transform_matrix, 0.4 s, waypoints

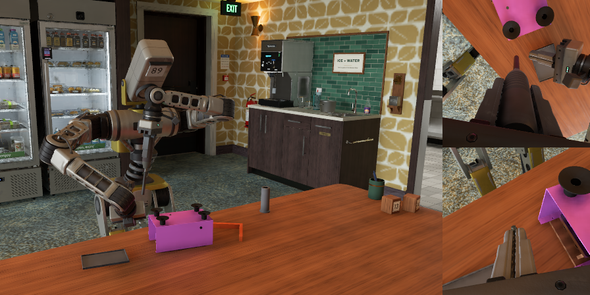R 372 -165 864, -65 38 -66, 39 91 13, 2. L 334 -89 1096, -1 -15 -99, 72 -68 10, 32. Base. Camera 1692 -629 1411, -83 52 -20, 53 85 2
right matrix: -0.654 0.389 -0.648 0.372 0.171 0.911 0.375 -0.165 0.737 0.135 -0.662 0.864; gripper: 0.002
left matrix: 0.691 0.723 -0.005 0.334 0.714 -0.683 -0.151 -0.089 -0.113 0.101 -0.988 1.096; gripper: 0.032
base: 0.000 0.000 0.000

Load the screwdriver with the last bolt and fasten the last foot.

right matrix: -0.431 0.555 -0.711 0.360 0.222 0.829 0.513 -0.147 0.874 0.063 -0.481 0.879; gripper: 0.000
left matrix: 0.691 0.723 -0.005 0.334 0.714 -0.683 -0.152 -0.089 -0.113 0.102 -0.988 1.097; gripper: 0.022
